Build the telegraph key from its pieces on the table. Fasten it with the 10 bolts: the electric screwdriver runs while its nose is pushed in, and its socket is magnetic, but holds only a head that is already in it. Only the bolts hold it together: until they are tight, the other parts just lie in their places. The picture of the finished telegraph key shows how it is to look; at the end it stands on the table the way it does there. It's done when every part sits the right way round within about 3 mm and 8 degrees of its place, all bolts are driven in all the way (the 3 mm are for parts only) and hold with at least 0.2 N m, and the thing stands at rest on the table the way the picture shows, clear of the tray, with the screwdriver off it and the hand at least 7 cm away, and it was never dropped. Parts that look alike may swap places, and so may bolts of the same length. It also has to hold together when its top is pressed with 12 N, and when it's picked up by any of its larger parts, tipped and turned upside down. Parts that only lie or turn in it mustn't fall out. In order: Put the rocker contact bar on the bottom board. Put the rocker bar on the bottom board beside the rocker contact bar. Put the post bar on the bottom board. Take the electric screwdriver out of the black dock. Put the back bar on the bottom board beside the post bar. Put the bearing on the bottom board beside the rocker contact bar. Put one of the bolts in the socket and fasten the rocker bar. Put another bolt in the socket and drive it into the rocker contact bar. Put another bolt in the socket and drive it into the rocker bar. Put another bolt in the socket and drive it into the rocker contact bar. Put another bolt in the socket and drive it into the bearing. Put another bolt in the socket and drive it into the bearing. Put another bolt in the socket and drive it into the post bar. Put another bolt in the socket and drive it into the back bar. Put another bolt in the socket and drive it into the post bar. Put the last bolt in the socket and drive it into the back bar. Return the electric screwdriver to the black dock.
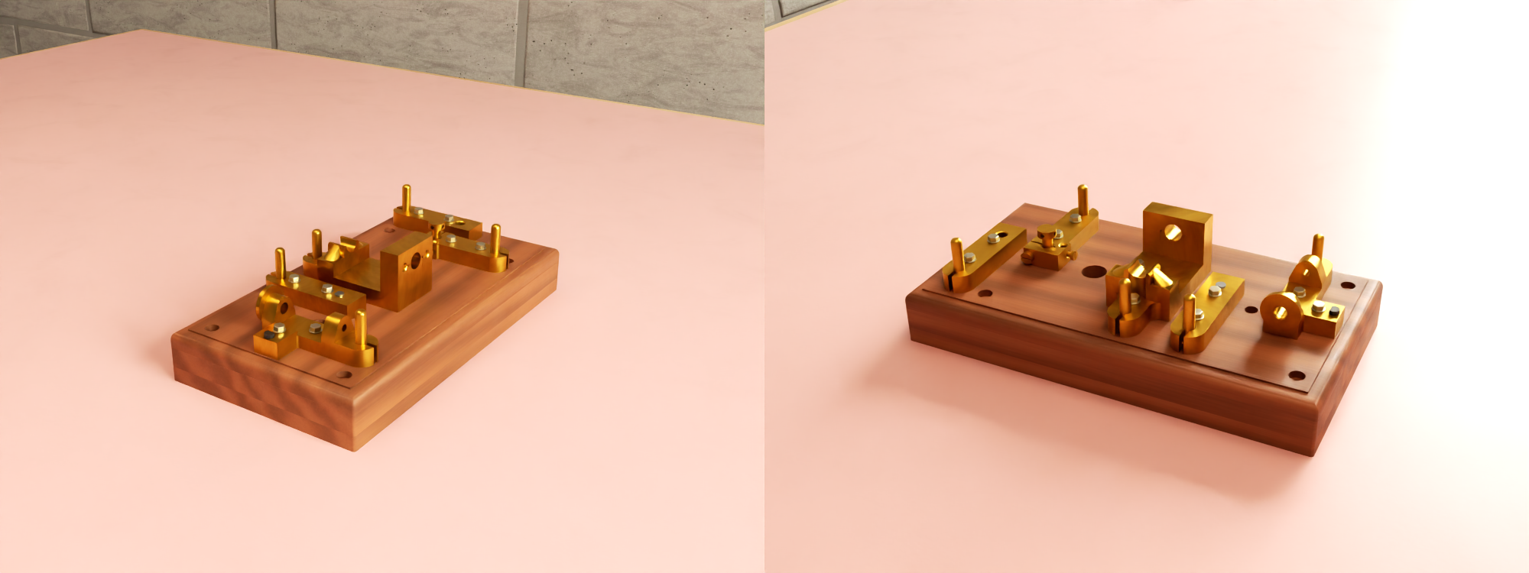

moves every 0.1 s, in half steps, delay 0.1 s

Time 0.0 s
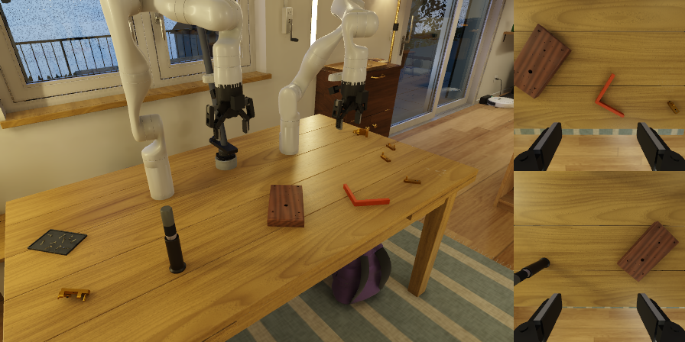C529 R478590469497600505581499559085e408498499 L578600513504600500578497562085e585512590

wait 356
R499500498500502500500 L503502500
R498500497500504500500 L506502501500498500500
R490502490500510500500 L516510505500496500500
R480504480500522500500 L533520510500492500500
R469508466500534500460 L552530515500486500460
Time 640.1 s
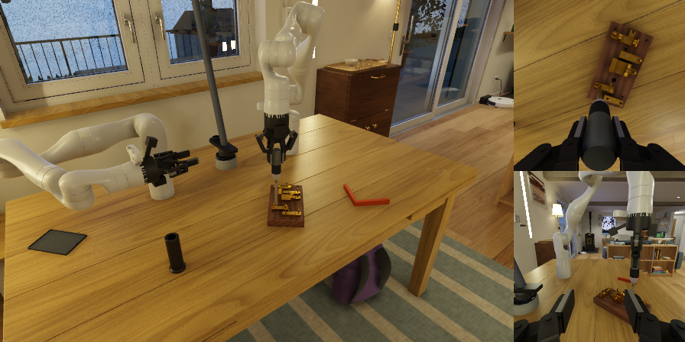C529 R447605473582494557556497418060e312601464 L514614480503600497596498530031e542517552

L500502500
hold
hold
hold
hold
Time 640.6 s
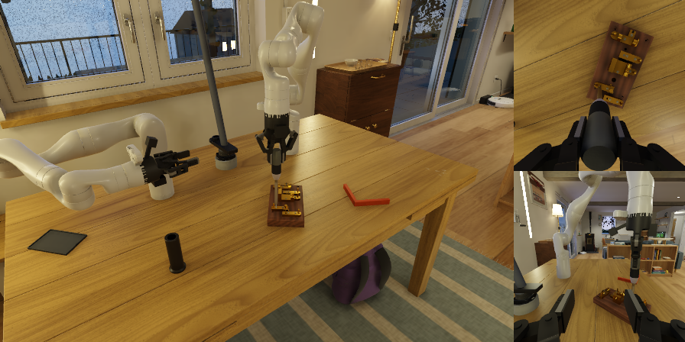C529 R447605473582494557556497418060e312601464 L514614480503600497596498530031e542518552

L504502502
L507500502
L502498503
L490498500
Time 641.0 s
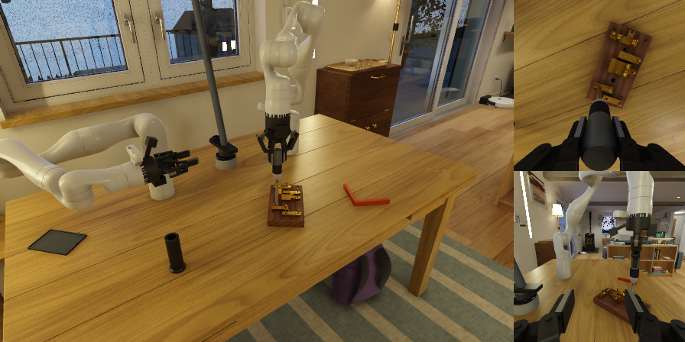C529 R447605473582494557556497418060e312601464 L515614480503600497596498530031e543517552

L489496496
L500498490
L508498497
L508498507
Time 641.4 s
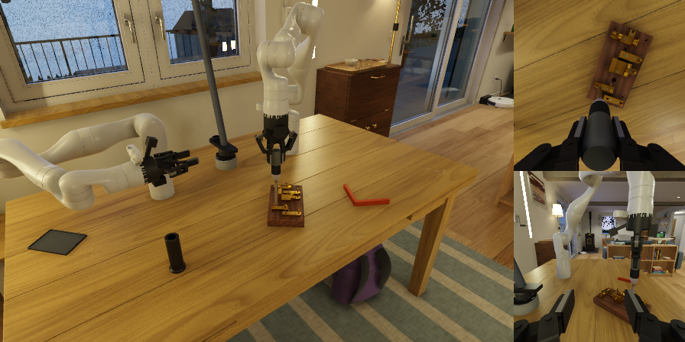C529 R447605473582494557556497418060e312601464 L514614479503600498596498529031e542518551

L499498506
L490498497
L495496494
L505498496
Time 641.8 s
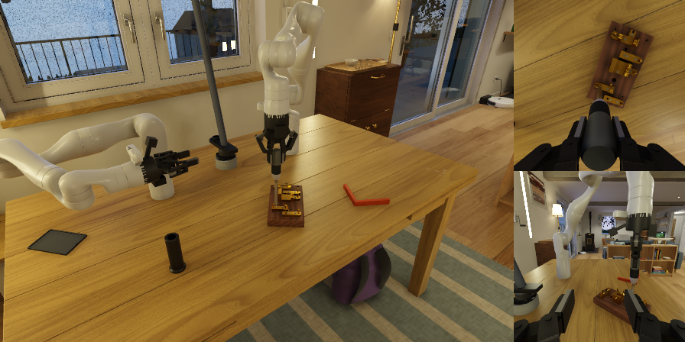C529 R447605473582494557556497418060e312601464 L514614480503600498596498530031e542518552

hold
L501498502
L497500502
L498502501
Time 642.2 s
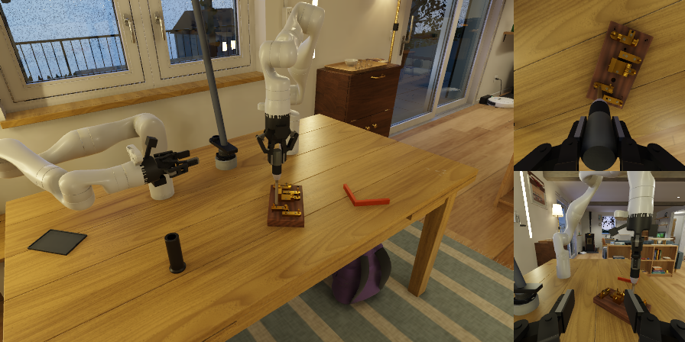C529 R447605473582494557556497418060e312601464 L514614480503600498596498530031e543518551

L500502500
hold
hold
hold
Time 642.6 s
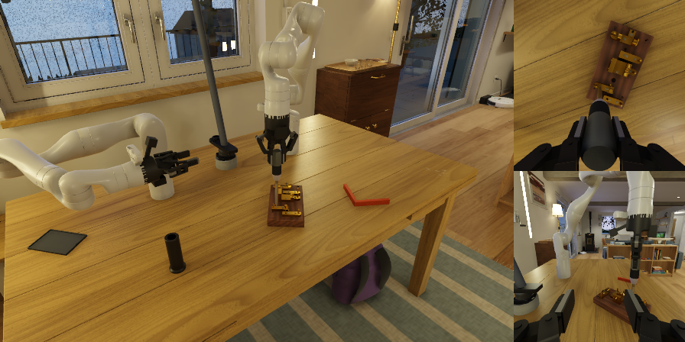C529 R447605473582494557556497418060e312601464 L514615480503600498596498530031e543518552

hold
hold
L499500498
L499502498
L500504500
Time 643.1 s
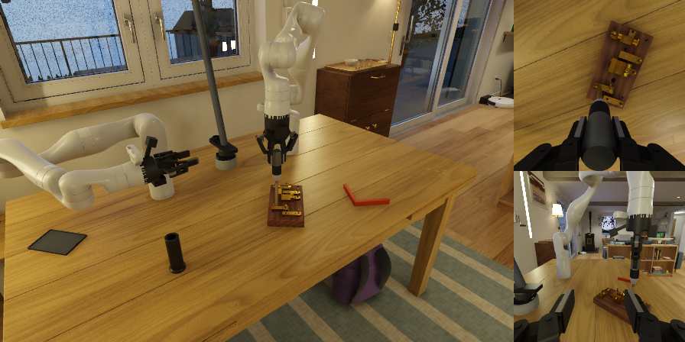C529 R447605473582494557556497418060e312601464 L514615480503600498596498530031e542518551

L500506500
L498506504
L495504506
L499502498
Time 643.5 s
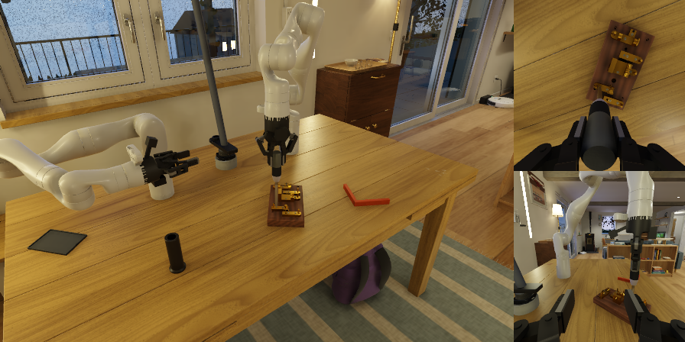C529 R447605473582494557556497418060e312601464 L514616480503600498596498530031e542518551

L504502489
L505500494
L502500506
L496500505
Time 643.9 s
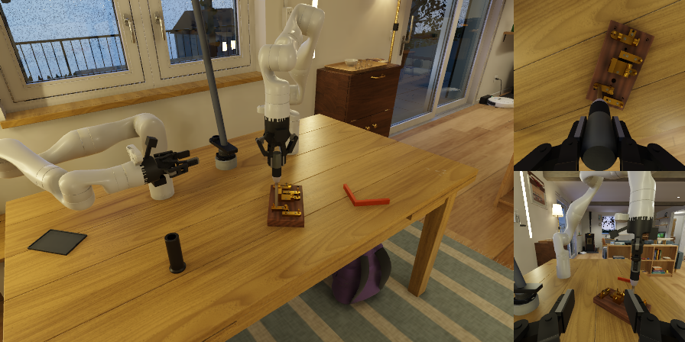C529 R447605473582494557556497418060e312601464 L514616479503600499596498530031e543519550

L494500495
L499500496
L506500505
L503500508
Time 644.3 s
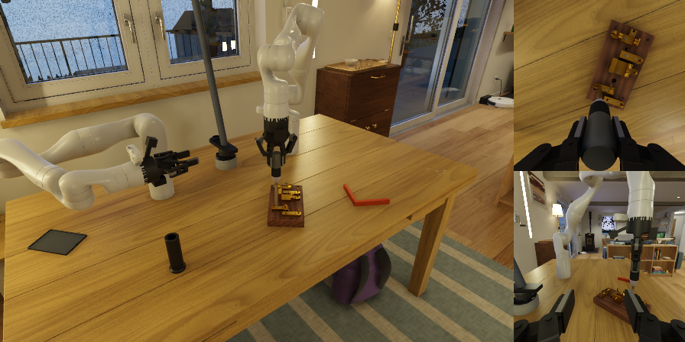C529 R447605473582494557556497418060e312601464 L514617480503600498596497529031e542519550

L493500501
L495500496
L505500496
L508502497
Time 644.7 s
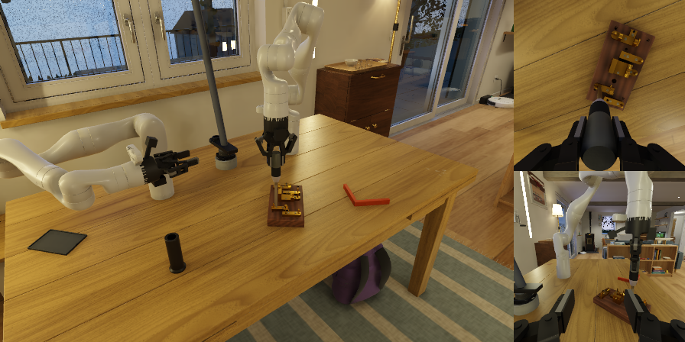C529 R447605473582494557556497418060e312601464 L514617480504600497596497529031e542518551

L499502498
hold
hold
hold
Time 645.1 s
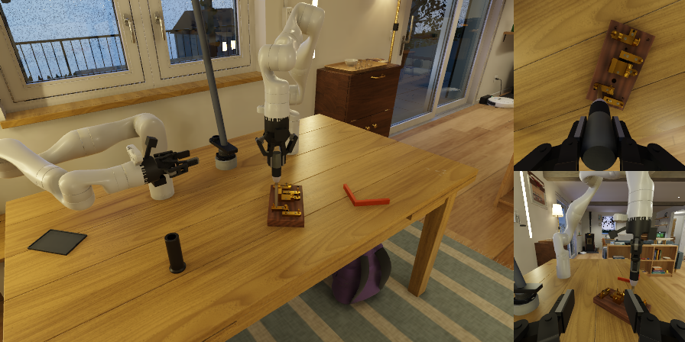C529 R447605473582494557556497418060e312601464 L514617480503600498596498529031e542518551

hold
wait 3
L498506501
L498508501
L498510501
